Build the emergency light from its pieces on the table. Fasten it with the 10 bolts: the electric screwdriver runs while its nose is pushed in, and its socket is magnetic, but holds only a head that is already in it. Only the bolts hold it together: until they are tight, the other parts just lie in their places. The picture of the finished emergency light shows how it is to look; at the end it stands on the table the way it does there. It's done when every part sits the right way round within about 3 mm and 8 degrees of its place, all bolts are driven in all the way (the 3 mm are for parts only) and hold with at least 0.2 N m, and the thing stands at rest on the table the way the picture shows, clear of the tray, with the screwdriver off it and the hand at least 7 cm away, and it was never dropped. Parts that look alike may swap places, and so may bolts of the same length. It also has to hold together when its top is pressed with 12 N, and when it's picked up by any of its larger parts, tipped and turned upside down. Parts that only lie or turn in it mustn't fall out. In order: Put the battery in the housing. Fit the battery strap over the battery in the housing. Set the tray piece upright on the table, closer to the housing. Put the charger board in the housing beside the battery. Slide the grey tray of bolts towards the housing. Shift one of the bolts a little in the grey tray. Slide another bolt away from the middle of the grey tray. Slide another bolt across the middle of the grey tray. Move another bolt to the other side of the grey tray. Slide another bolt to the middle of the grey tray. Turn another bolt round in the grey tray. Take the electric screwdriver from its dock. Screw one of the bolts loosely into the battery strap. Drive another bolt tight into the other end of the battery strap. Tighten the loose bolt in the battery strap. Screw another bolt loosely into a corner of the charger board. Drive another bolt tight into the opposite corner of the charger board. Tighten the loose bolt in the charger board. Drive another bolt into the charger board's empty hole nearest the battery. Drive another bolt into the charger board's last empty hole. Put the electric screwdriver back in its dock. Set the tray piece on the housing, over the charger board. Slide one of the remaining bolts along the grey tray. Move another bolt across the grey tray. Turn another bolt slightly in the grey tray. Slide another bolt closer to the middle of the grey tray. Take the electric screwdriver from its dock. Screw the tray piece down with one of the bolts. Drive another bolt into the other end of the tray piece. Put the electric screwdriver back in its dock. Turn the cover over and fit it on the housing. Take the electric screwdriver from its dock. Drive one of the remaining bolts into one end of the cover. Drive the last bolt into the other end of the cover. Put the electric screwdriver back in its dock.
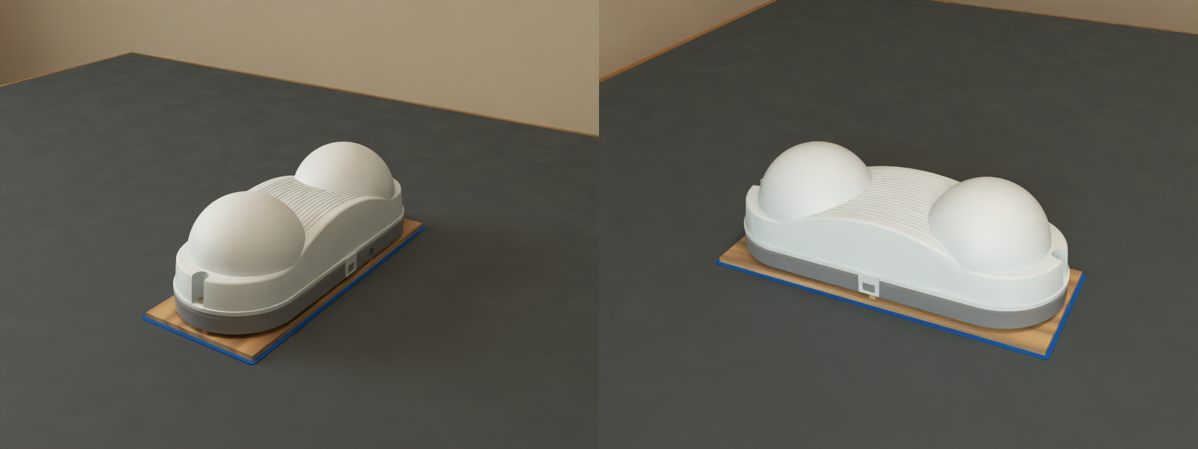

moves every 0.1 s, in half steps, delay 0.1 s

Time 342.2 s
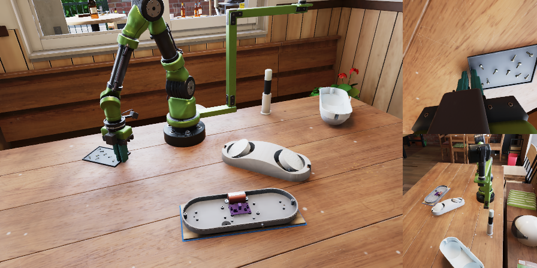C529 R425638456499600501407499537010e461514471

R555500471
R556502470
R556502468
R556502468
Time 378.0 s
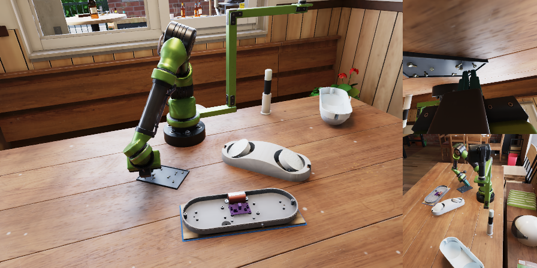C529 R450635438491574566401500486007e485532440

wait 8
R500504500
R500506500500500500505
R499504498
hold
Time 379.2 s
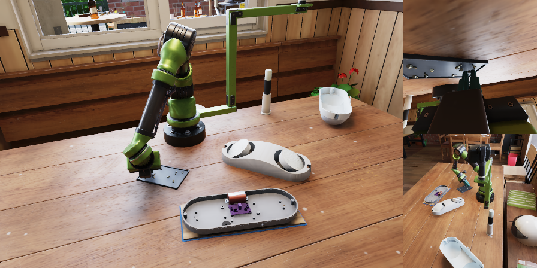C529 R450636438491574566401500486007e485533440

hold
hold
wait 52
R503494501500502500503
R506474499500510500500
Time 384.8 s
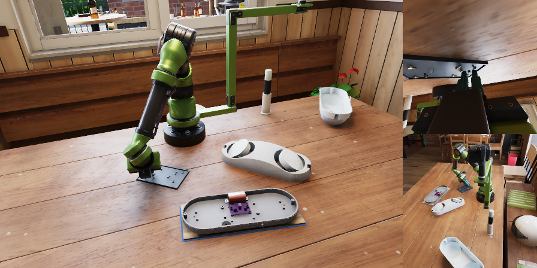C529 R450636438491574566401500486012e485533440

R515462495498522501500
R531468487496538500500
R544478480497550499500
R549488478499556498500
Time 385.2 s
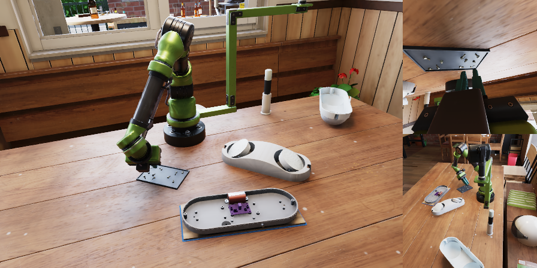C529 R455629436505576565400500508015e483530443

R552500479502556499500
R548508480502554499500
R541516484502546499500
R526526489502530499500e502520481
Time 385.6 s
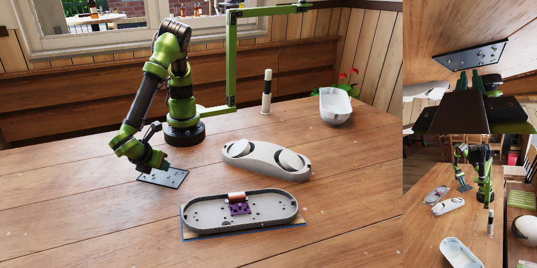C529 R466629431532575558412500547015e481531442

R511528495502516499500
R504516498
hold
hold
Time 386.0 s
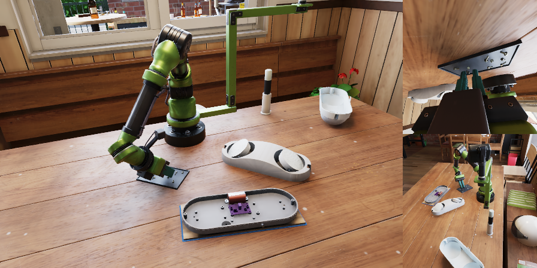C529 R468633430538574555418500557015e481534438

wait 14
R500502500
R500506500
R500510500
R499510498
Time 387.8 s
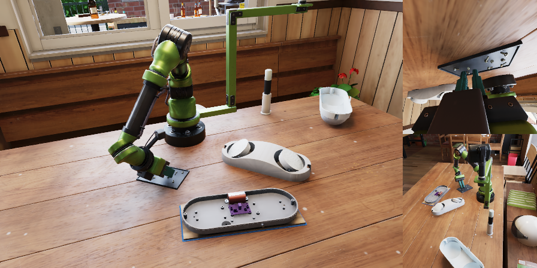C529 R468634430538574555418500557015e481534438

R499510498
R500506500
hold
R501502502500500500497
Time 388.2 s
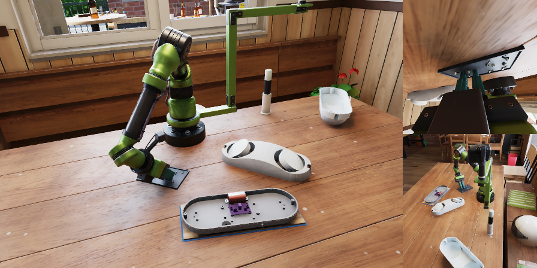C529 R468636430538574555418500557015e481536437

hold
hold
R500502500500500500497
hold
R500502500500500500497
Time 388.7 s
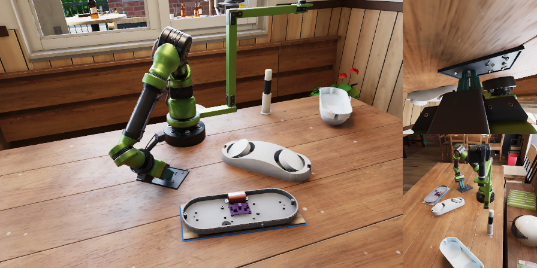C529 R468636430538574555418500557008e481536437

hold
hold
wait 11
R501496502497496499500
R500486504496486500500
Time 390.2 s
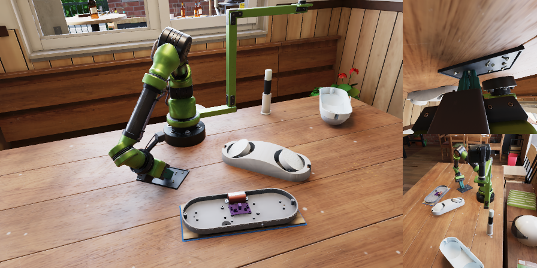C529 R468636430538574555417500556006e481536437

R496482506492472502500
R494488510488456504500
R495496512487448504500
R495500512488446504500
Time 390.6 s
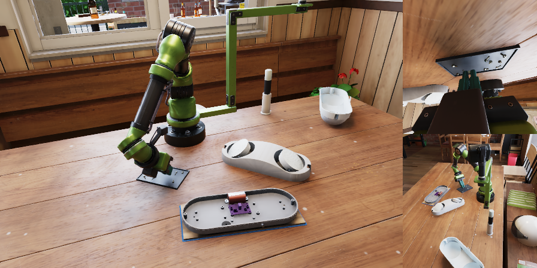C529 R467633432522579558406502533006e484531441

R495500512493446504500
R495498512496444504500
R495500512497444504500
R494500510500446504500
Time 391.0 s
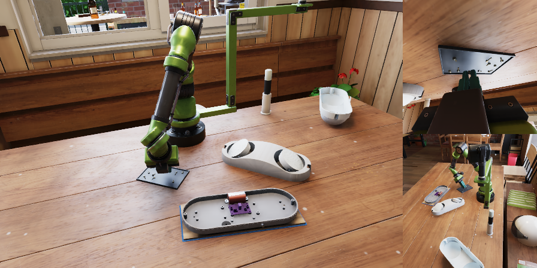C529 R466633435495582557400500491006e490527447

R494500510503446505500
R496498509507446505500e535496516
R496500509510446506500
R496502509512446507500
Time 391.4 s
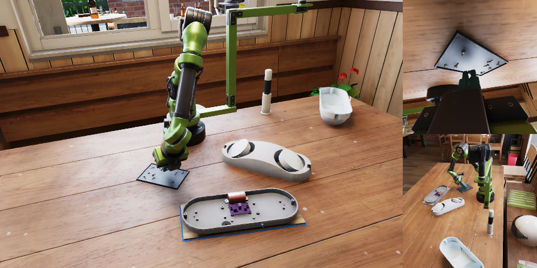C529 R465633437469580552413498451006e496525451

R496504509512454507500
R496512506509468504500
R497512504505482502500
R499506503
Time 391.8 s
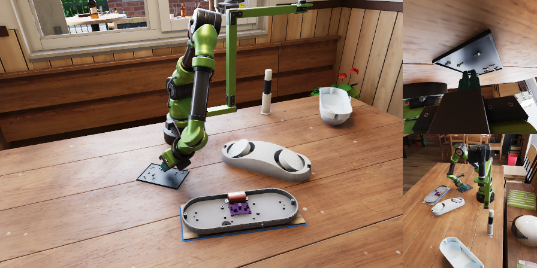C529 R464634438452575546430499428006e502526453

hold
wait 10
R502502499
R501506497500500500506
R501506497
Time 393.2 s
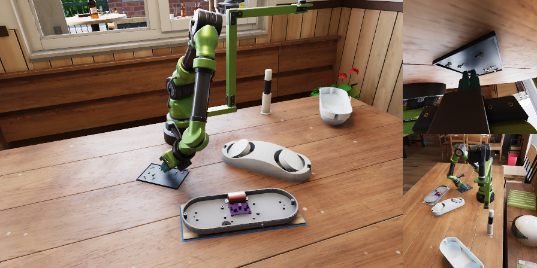C529 R464635439450574545432500426006e503527452

hold
hold
hold
hold
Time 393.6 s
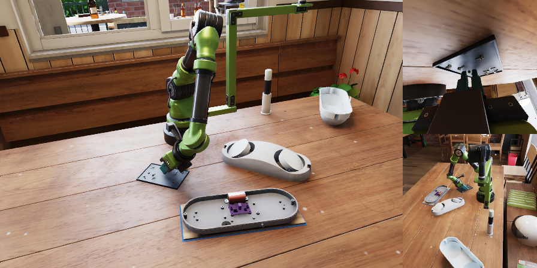C529 R464636438450574545432500426012e503527452

hold
hold
hold
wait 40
R500498500500502500503
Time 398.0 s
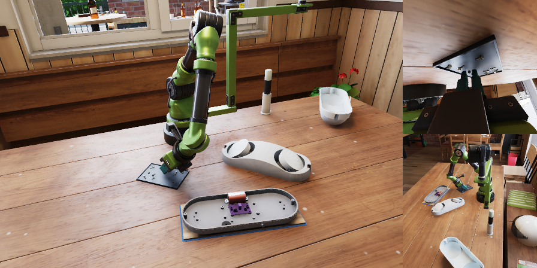C529 R464636438450574545432500426012e503527452

R498484501497514499500
R498474501496530497500
R497478504495544498500
R495486503495554498500
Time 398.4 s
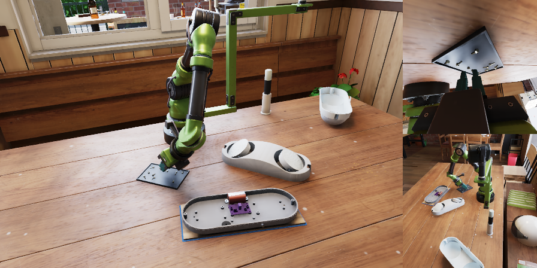C529 R464633438454575548427499432014e500525453

R493492504495558498500
R492494506495558498500
R492496506496558500500
R491496504497558499500
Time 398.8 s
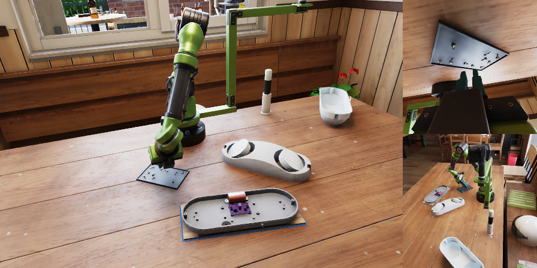C529 R462630439481578560404498472015e493525450

R489496505497558499500
R491496504497558499500
R492498506499558498500e473504491
R490498507499560498500
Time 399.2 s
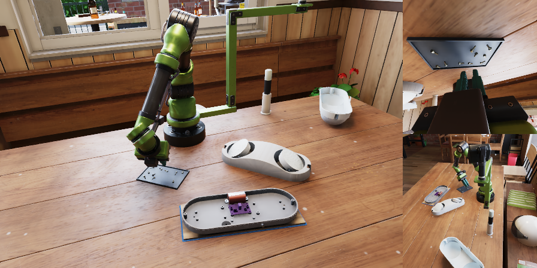C529 R460630440509579560401499517015e486526447

R490500507499558498500
R491500504501558497500
R491500504501558497500
R490502507501558497500
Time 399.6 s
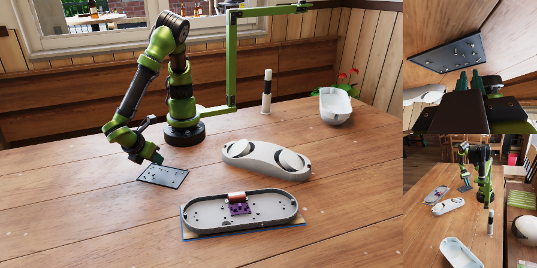C529 R458629441536579550419500559015e479527446

R492502506503558496500
R491504504503558496500
R491506504502558495500
R493508504502556495500e472510494
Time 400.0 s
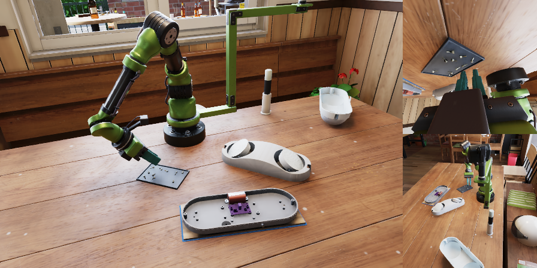C529 R456630443556577530453500588015e471527445

R497516504502546495500
R497520504502534495500
R498512501501518497500
R500504500500506500500
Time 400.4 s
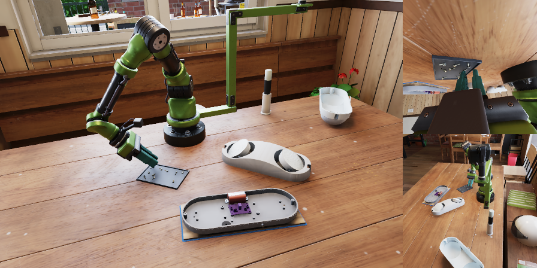C529 R455632443566575510484501599015e465530443

hold
hold
hold
hold
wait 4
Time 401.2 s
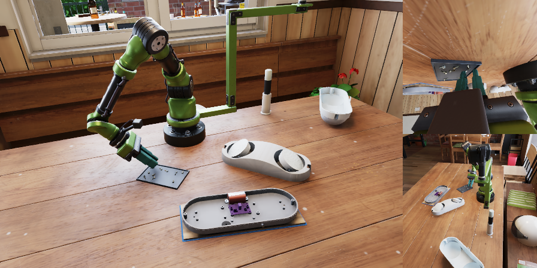C529 R455634443567574507489500599015e465530443

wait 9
R500502500
R500506500
R500510500
R500510500
R500508500
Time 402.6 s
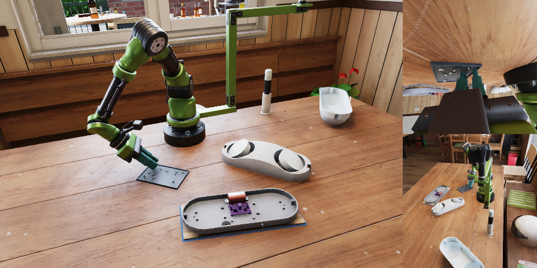C529 R455635443567574507489500599015e465531443

hold
hold
R500500500500500500497
hold
hold
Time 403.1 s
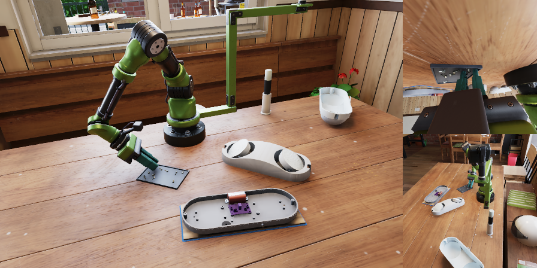C529 R455636443567574507489500599015e464532442

R500500500500500500497
hold
R500500500500500500497
hold
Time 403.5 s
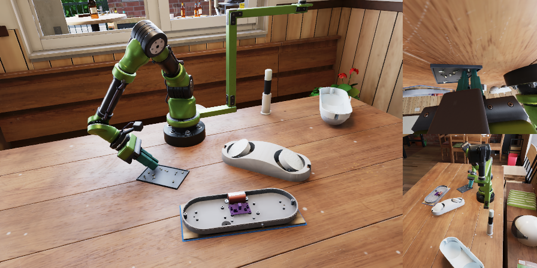C529 R455636443567574507489500599007e464532442

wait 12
R502494499499494503500
R504482496495484507500
R507482492488472512500
R509492491486458516500
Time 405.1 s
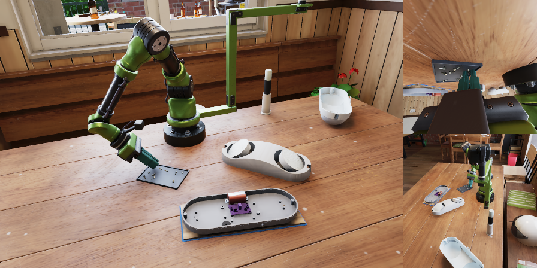C529 R456634443564576509484502599007e467529444

R509500491485448519500
R509502491485446519500
R507502492488444517500
R507502492493444517500
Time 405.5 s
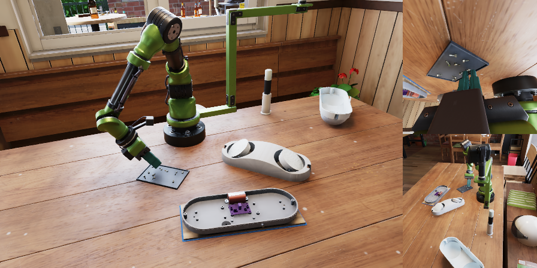C529 R458633441548585521449508586007e475524449

R506500490495444516500
R504500489497442513500e539498507
R504500489499442512500
R504500489503442510500
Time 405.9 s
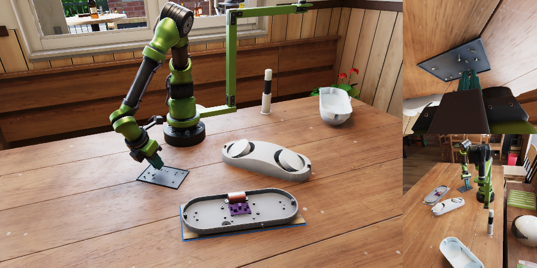C529 R459633439526591533416504555007e484522452

R503500487506442508500
R503500487509442509500
R503500487511442508500
R504500485514442506500
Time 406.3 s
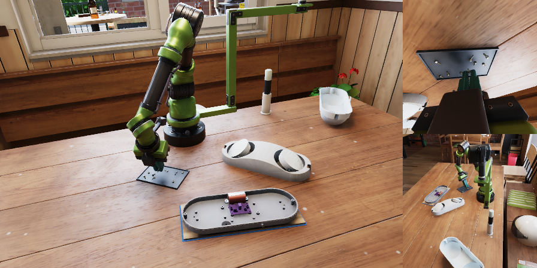C529 R460633436502590543401496513007e491523452

R504498485518444505500
R504498485520446504500
R505498484524446504500
R505498482527446505500e539528483
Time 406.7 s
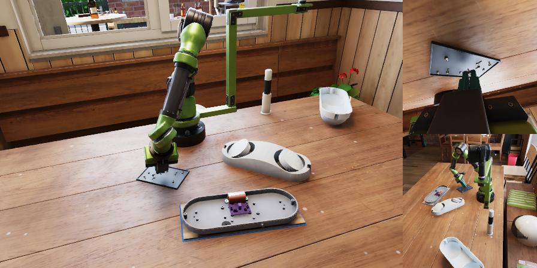C529 R460633433478584550405493469007e497526450

R505504484523456502500
R505514487516474501500
R504514491507488501500
hold
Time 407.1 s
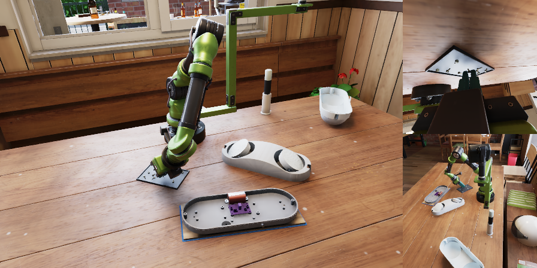C529 R461634430460574553420500440007e504532446

R500502500
R500500500500500500500
R500500500
hold
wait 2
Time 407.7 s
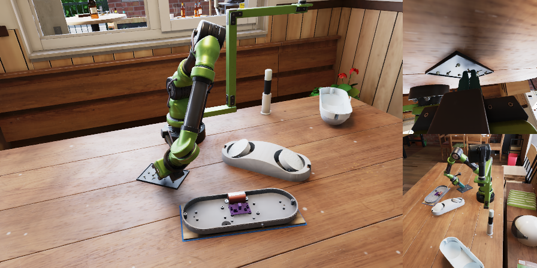C529 R462635429458574553421500438007e504533446

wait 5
R500502500
R499504498500500500506
R501504497
hold
R500500500
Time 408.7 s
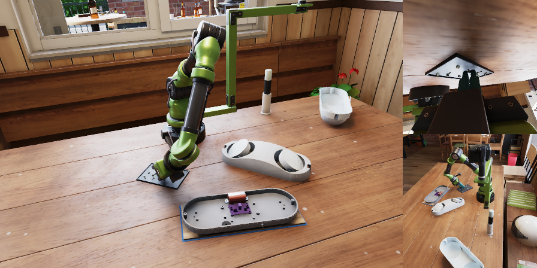C529 R462636429458574553421500438007e504534445

hold
hold
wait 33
R500498500499500498503
R502484499499508498500
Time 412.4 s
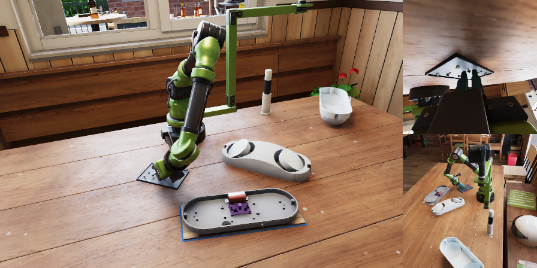C529 R462636429458574553421500438013e504534445

R505470497497518499500
R513470494497532499500
R520480490496544497500
R523490488497550499500
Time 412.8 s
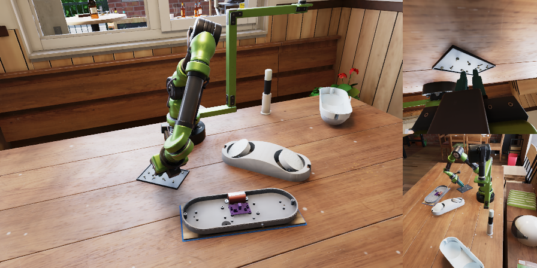C529 R464630428470576558411500453016e502531446

R526496489500550500500
R528502488502550499500
R526508489504548498500
R519518493504536500500
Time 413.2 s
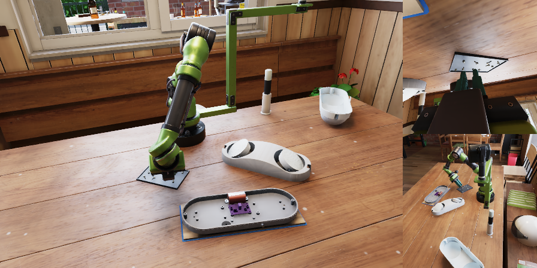C529 R469629426491576565401500486016e498534442

R510526497503524501500e500526478
R504518500502512499500
hold
R499500498500500500500
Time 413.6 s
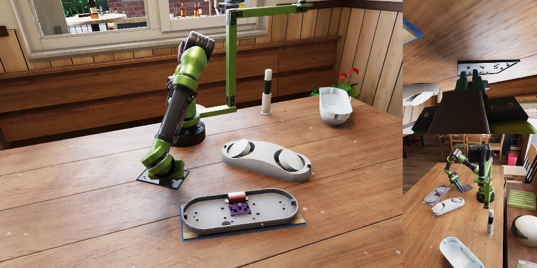C529 R472633425504574567400501506016e497539437

hold
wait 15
R501502502
R501506502
R500510500
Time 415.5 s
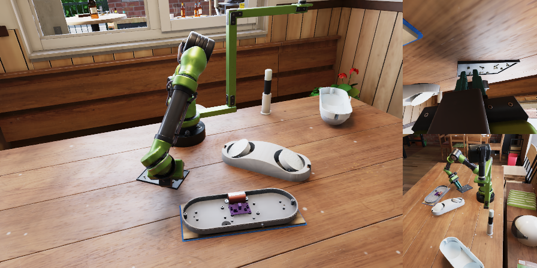C529 R472634425504574567400500506016e496539437

R500510500
R500510500
hold
hold
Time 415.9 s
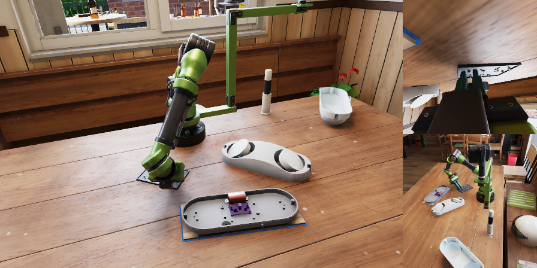C529 R472636425504574567400500506016e497540436

R500502500500500500497
hold
hold
R500502500500500500497
hold
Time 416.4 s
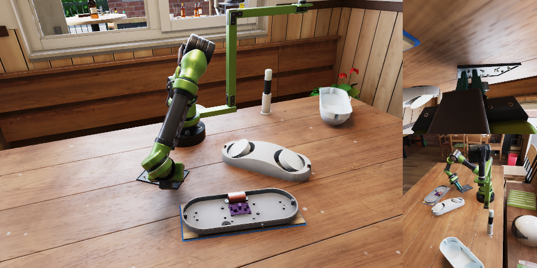C529 R472636425504574567400500506013e496541436

R502502499498500501497
hold
R503502501499500498500
hold
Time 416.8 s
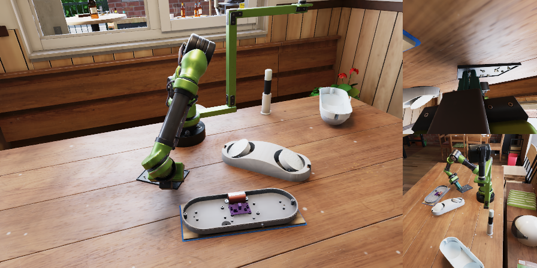C529 R472636425504574567400500506007e497540436

hold
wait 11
R499496503500496500500
R496484506497488499500
R492480511497476499500
